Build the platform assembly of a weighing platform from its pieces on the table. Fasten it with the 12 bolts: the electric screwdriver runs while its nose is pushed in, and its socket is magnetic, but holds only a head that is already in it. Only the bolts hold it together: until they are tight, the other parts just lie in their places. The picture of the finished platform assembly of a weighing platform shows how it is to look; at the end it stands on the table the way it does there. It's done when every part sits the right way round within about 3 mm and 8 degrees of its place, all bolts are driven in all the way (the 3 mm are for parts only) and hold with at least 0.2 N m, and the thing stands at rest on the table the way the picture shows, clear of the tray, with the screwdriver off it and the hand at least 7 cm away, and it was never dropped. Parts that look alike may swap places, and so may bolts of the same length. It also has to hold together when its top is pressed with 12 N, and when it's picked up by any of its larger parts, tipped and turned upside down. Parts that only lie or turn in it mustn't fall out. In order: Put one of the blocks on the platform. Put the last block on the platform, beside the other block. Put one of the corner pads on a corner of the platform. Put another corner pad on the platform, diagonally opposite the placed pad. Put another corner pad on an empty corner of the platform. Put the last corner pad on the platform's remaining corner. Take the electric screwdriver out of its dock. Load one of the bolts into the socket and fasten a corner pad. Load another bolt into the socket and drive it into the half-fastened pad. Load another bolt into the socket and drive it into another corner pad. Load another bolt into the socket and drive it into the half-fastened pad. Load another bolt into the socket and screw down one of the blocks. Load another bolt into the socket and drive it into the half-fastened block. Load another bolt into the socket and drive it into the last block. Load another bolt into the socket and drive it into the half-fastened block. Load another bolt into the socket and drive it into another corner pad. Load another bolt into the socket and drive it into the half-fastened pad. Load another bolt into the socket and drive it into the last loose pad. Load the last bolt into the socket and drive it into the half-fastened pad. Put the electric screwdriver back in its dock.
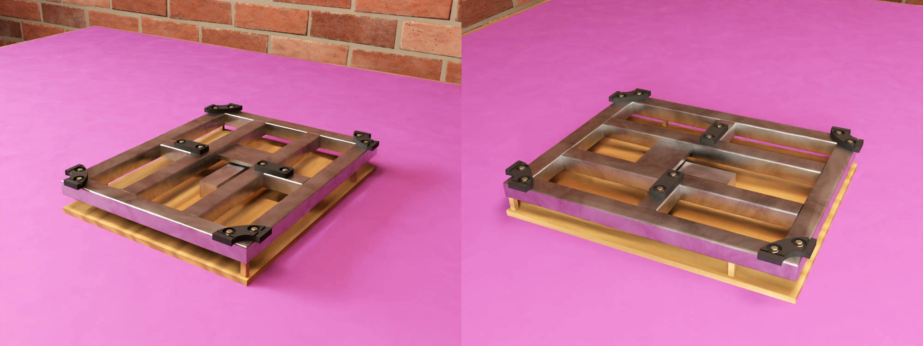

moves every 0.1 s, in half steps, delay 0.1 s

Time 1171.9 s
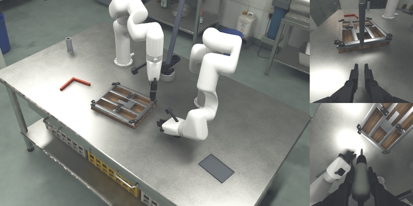C541 R507745561500600498489502599031e473690662 L520797550434541563569500572014e578682566

hold
hold
hold
hold
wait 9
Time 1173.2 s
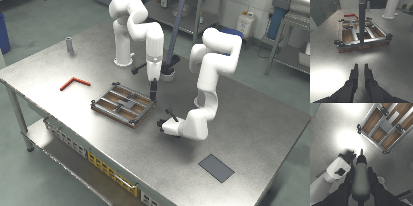C541 R507745561500600498489502599031e473690662 L520797550434541563569500572014e578682566

hold
hold
hold
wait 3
R495496505 L500496500501498498500
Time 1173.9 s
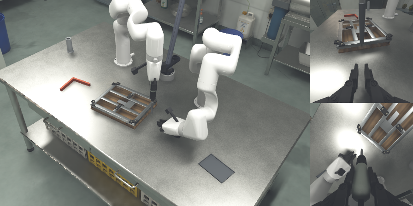C541 R507745561500600498489502599031e473690662 L520797550434541563569500572014e578682566

R489496513 L502492499502496491540
R477492531 L503480497500490477540
R466492550 L505468497502482460540
R455490564 L507456496501476448540
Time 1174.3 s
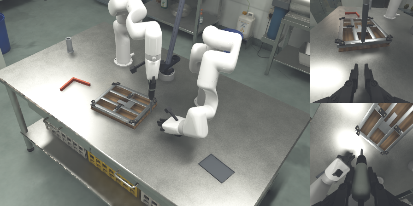C541 R505745564500600498489502599031e471686666 L520795550435545561566493575014e578679570

R446492570 L509450496501470440540
R443494573500498500500 L509448494499464440540
R443494575 L509450496497460441540
R443494575 L511456495496458443540
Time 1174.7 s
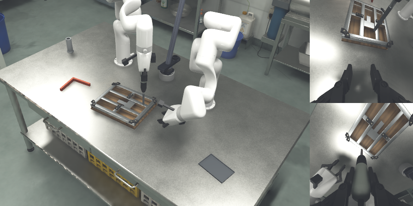C541 R494743579500600498488502599031e465675683 L522784548447570548540470587047e581671593

R444500577 L509458496494454446534
R445500574502498499500 L509462494491452449500
R449502575 L507464494487452452500
R447502576 L507468496484448455500
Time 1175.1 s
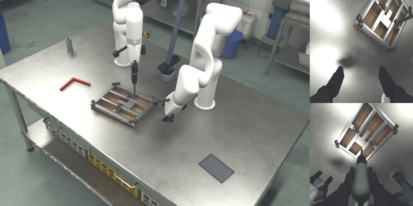C541 R481743596501600498487502599031e461670701 L524775547467590530493467594082e585669612

R446504578 L507470496481446458500
R445504574501500502500e483504577 L509474496480450464500
R447506574501498502500 L507476496479454468500e487512547
R448506569 L505484497484466477500
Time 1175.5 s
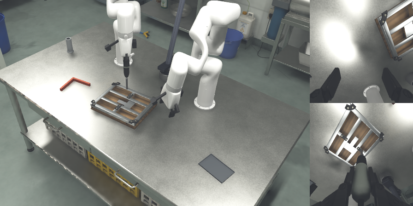C541 R470745612500600498487502599031e458670719 L525768546489599509450487586089e586672625

R444510570502498499500 L501492498490480486500
R447512567 L501496498494490493500
R454510562
R466506546
